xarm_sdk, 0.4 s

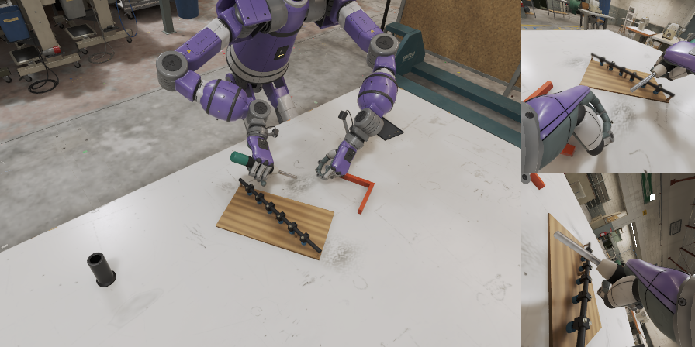R 513 -419 841, 24 -58 -78, 93 -7 35, 0, tips 35 64 103, 20 37 68, 5 36 68, -10 34 61. L 528 -188 790, -52 -46 -72, -78 59 19, 0, tips 18 -41 106, 19 -54 107, 7 -45 63, -10 -43 56. Base. Camera 1149 -800 1596, -61 39 -69, 53 85 1
right.set_servo_cartesian([513.1, -418.6, 840.6, 155.7, 31.7, 72.1])
right.set_gripper_position(0)
right.move_thumb(35.2, 63.7, 102.7)
right.move_index(19.5, 37.4, 68.0)
right.move_middle(5.2, 36.5, 67.6)
right.move_ring(-9.5, 34.1, 61.2)
left.set_servo_cartesian([528.5, -188.4, 790.1, 165.1, -42.2, -116.9])
left.set_gripper_position(0)
left.move_thumb(17.5, -41.4, 105.7)
left.move_index(18.9, -53.9, 107.2)
left.move_middle(6.6, -44.8, 62.5)
left.move_ring(-10.2, -43.1, 55.8)
base.move(0.0, 0.0, 0.0)

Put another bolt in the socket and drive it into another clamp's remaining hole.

right.set_servo_cartesian([492.5, -370.9, 798.3, 151.5, 21.9, 67.4])
right.move_thumb(34.2, 64.5, 102.0)
right.move_index(20.1, 46.4, 56.1)
right.move_middle(5.6, 43.9, 59.6)
right.move_ring(-10.2, 43.9, 53.8)
left.set_servo_cartesian([534.1, -206.3, 775.7, 161.7, -41.8, -108.3])
left.move_thumb(17.6, -44.4, 104.6)
left.move_index(19.9, -47.9, 103.2)
left.move_middle(6.5, -44.8, 62.5)
left.move_ring(-10.2, -43.1, 55.7)
base.move(0.1, 0.1, 0.0)
